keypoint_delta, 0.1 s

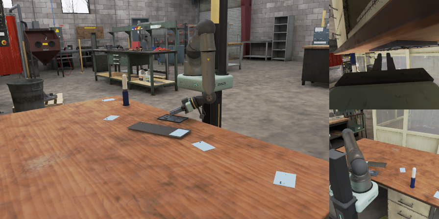R 28 420 1485, -91 40 9, -10 0 -100, 13. Base. Camera 1209, -1 26 97, 100 3 0

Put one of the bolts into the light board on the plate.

R500503499
